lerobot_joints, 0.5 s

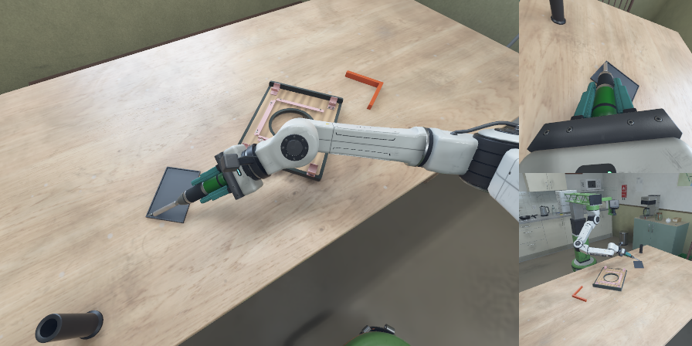R joints 70 59 -109 108 -90 34 -78, 753 146 102, 31 79 -54, 88 -2 48, 31. Torso joints 400. Base. Head -31 59. Camera 500 160 546, 44 -27 -86, -52 -85 0
{"j1.pos": 69.6, "j2.pos": 58.9, "j3.pos": -108.8, "j4.pos": 108.4, "j5.pos": -89.9, "j6.pos": 33.9, "j7.pos": -77.8, "grip.pos": 33, "t1.pos": 400.4, "forward.pos": 0.0, "left.pos": 0.0, "turn_left.pos": 0.0, "pan.pos": -31.3, "tilt.pos": 59.2}

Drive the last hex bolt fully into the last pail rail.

{"j1.pos": 70.7, "j2.pos": 56.6, "j3.pos": -110.0, "j4.pos": 106.9, "j5.pos": -88.3, "j6.pos": 33.0, "j7.pos": -82.6, "grip.pos": 0, "t1.pos": 400.5, "forward.pos": 0.0, "left.pos": -0.1, "turn_left.pos": 0.0, "pan.pos": -31.3, "tilt.pos": 59.2}
